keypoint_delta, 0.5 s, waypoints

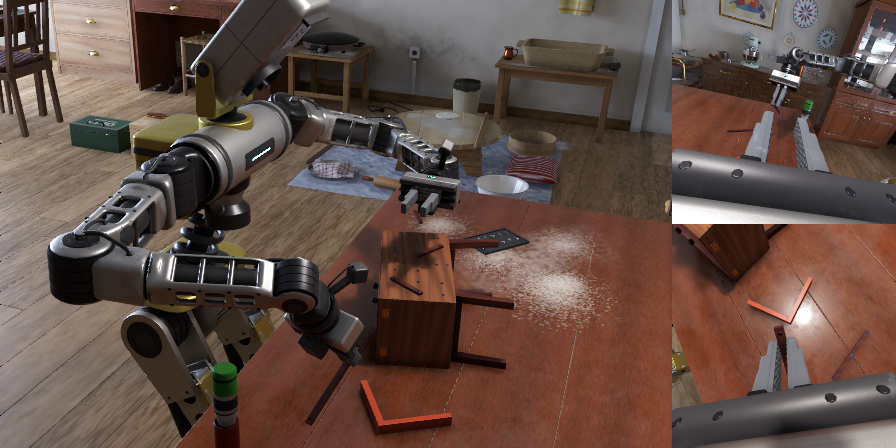R 35 685 1022, 37 82 44, 76 0 -65, 9. L 159 574 1343, -38 0 -93, -93 0 38, 26. Base. Camera 885, 1 41 91, 100 -2 0

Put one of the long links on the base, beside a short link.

R542461600527401575518402592 L500500500 B500500500
